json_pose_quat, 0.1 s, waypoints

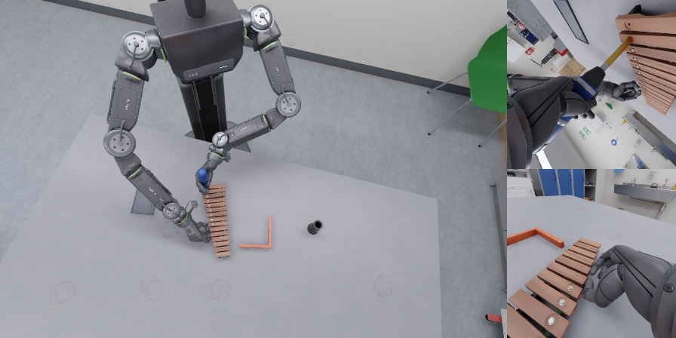R 622 -205 21, 8 58 -81, 99 -13 -1, 4, tips 14 27 90, 15 51 92, 5 37 63, -8 34 55, -18 33 50. L 495 -155 152, 98 -17 -11, 19 95 24, 0, tips 17 -52 100, 17 -60 104, 3 -36 104, -10 -44 101, -23 -48 92. Base. Camera 851 -162 1137, -35 19 -92, 38 92 5
{"right": {"position": [0.622, -0.205, 0.021], "rotation": [0.205, -0.717, -0.625, -0.231], "gripper": 0.004, "thumb": [0.014, 0.027, 0.090], "index": [0.015, 0.051, 0.092], "middle": [0.005, 0.037, 0.063], "ring": [-0.008, 0.034, 0.055], "little": [-0.018, 0.033, 0.050]}, "left": {"position": [0.495, -0.155, 0.152], "rotation": [0.667, 0.153, 0.729, 0.024], "gripper": 0.000, "thumb": [0.017, -0.052, 0.100], "index": [0.017, -0.060, 0.104], "middle": [0.003, -0.036, 0.104], "ring": [-0.010, -0.044, 0.101], "little": [-0.023, -0.048, 0.092]}, "base": [0.000, 0.000, 0.000]}

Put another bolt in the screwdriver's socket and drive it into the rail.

{"right": {"position": [0.622, -0.206, 0.021], "rotation": [0.206, -0.719, -0.621, -0.235]}, "left": {"position": [0.495, -0.155, 0.151], "rotation": [0.665, 0.152, 0.731, 0.024], "thumb": [0.017, -0.070, 0.088], "index": [0.017, -0.053, 0.103], "middle": [0.004, -0.030, 0.101], "ring": [-0.010, -0.043, 0.101], "little": [-0.023, -0.047, 0.091]}, "base": [0.000, 0.000, 0.001]}
